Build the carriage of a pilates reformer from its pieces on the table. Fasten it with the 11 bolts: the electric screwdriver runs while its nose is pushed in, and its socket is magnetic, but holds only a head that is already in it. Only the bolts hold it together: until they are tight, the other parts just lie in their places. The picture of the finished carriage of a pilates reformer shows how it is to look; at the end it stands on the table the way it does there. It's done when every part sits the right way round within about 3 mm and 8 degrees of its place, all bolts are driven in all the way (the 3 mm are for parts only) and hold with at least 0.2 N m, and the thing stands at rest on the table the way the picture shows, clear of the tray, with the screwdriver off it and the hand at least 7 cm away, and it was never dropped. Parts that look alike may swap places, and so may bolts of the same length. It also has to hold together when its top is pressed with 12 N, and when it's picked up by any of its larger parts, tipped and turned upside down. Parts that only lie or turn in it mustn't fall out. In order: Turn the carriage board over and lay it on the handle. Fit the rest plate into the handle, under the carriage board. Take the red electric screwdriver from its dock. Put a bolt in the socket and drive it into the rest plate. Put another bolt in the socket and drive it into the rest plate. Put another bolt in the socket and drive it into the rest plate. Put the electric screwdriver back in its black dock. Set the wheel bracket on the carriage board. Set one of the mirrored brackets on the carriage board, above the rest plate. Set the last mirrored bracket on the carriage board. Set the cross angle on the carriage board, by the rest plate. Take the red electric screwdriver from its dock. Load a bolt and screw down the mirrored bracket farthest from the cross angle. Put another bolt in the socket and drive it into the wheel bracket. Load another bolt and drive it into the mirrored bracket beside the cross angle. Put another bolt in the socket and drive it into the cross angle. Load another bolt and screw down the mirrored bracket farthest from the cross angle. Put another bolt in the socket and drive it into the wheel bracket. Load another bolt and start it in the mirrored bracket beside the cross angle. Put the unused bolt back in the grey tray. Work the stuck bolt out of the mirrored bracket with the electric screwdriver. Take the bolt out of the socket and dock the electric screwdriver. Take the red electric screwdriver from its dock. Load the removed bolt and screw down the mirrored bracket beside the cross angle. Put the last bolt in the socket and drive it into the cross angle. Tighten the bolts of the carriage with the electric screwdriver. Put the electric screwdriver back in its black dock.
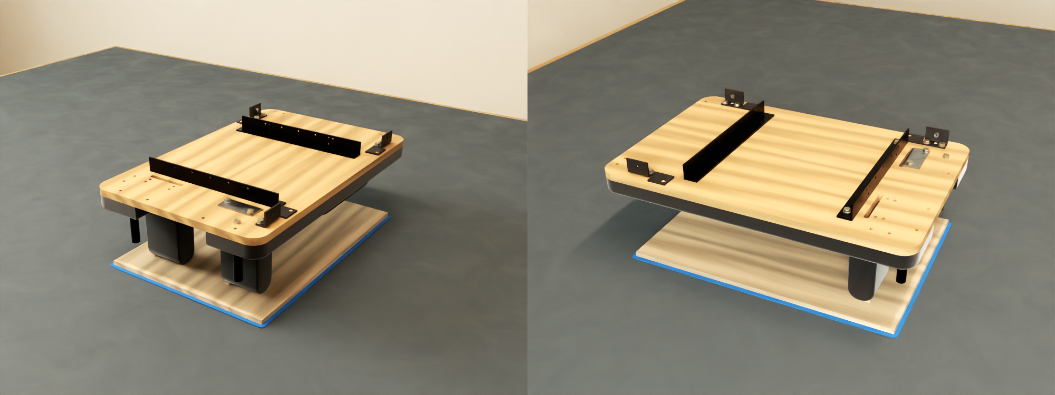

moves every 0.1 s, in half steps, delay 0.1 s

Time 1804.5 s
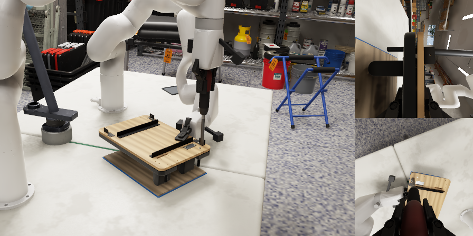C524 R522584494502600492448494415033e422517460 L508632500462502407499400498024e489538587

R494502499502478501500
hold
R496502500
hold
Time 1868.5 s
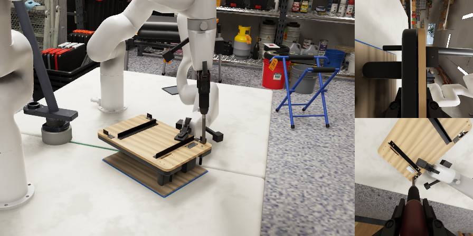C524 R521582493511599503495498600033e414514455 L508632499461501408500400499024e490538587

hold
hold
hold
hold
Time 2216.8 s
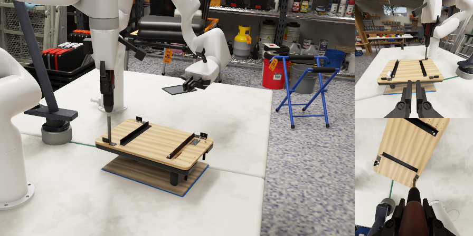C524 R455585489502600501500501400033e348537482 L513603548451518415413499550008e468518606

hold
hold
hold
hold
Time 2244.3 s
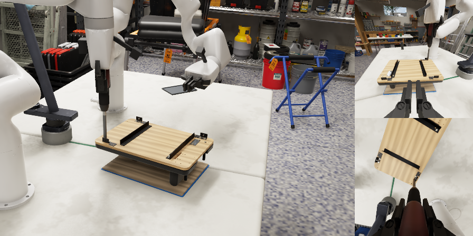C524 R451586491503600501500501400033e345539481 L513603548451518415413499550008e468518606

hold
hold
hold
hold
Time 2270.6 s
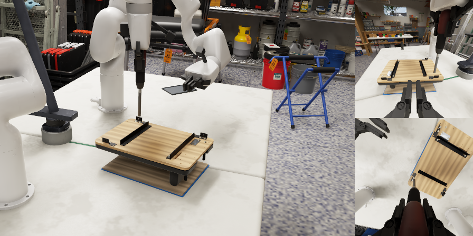C524 R473580527502600501500501400033e373525488 L513603548451518415413499550008e468518606

R502514501
R500514500
R500512500
R501506503501500498500
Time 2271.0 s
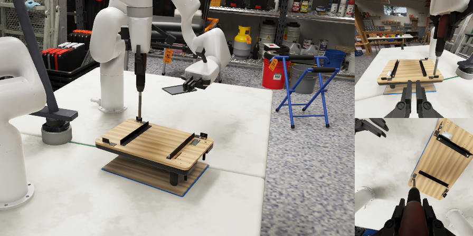C524 R474583527502600501500500400033e373525489 L513603548451518415413499550008e468518606

R500506500
R500504500
R500504500
hold
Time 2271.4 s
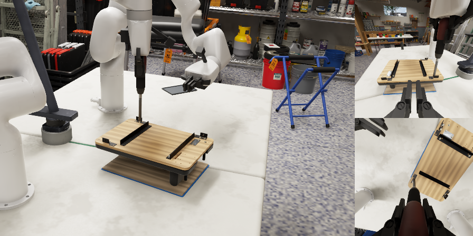C524 R474585527503600501500501400033e373525489 L513603548451518415413499550008e468518606

R500500500
hold
hold
hold
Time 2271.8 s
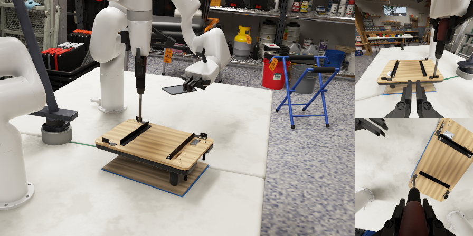C524 R474585527503600501500501400033e373525489 L513603548451518415413499550008e468518606

hold
hold
hold
hold
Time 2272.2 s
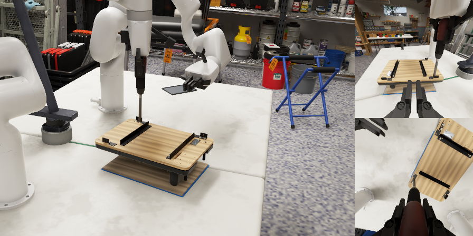C524 R474585527503600501500501400033e373525489 L513603548451518415413499550008e468518606

hold
hold
hold
hold
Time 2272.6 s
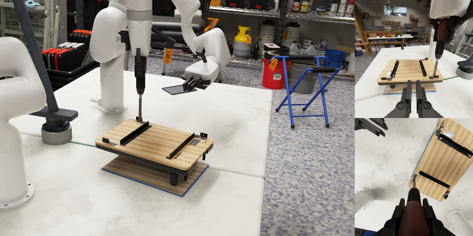C524 R474585527503600501500501400033e373525489 L513603548451518415413499550008e468518606

hold
hold
hold
hold
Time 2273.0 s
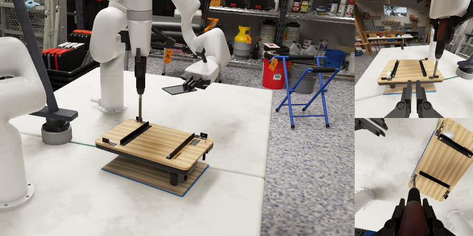C524 R474585527503600501500501400033e373525489 L513603548451518415413499550008e468518606

hold
hold
hold
hold
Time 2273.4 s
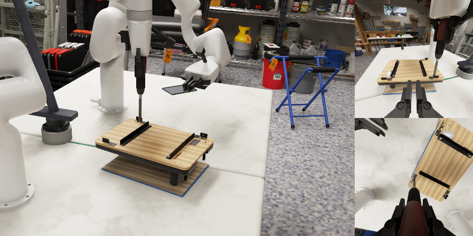C524 R474585527503600501500501400033e373525489 L513603548451518415413499550008e468518606

hold
hold
hold
hold
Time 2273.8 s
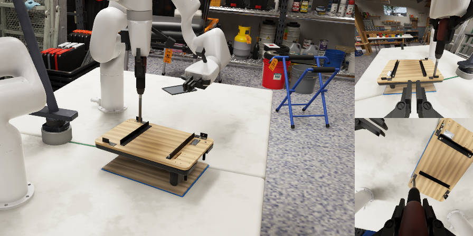C524 R474585527503600501500501400033e373525489 L513603548451518415413499550008e468518606

R501500498
R499500497
hold
R500498500
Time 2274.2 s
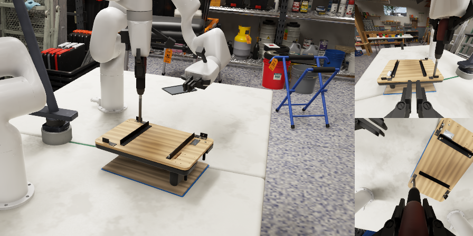C524 R473585527503600501500501400033e372525489 L513603548451518415413499550008e468518606

R502498501500508500500
R502498501500524500500
R500498500500538500500
R500498500500546500500
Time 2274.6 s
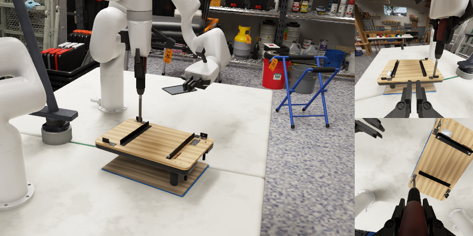C524 R474585527503600501489501401033e372527490 L513603548451518415413499550008e468518606

R500498500500548500500
R501498498500548500500e497520526
R500500500500546500500
R500500500500546500500
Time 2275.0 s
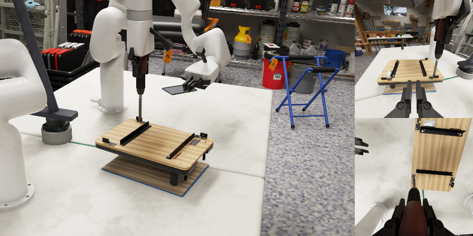C524 R474585527503600500452501413033e371530495 L513603548451518415413499550008e468518606

R500500500500546500500
R501500503500548500500
R502500501500546500500
R500500500500544500500
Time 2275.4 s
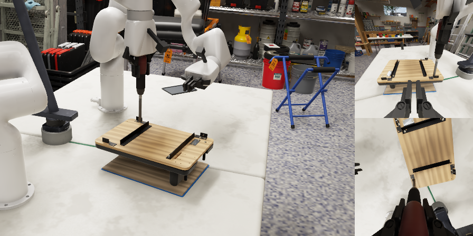C524 R474585528502600499425501434033e371534499 L513603548451518415413499550008e468518606

R500498500500540500500e498520520
R500498500500536500500
R500498500500528500500
R500498500500516500500
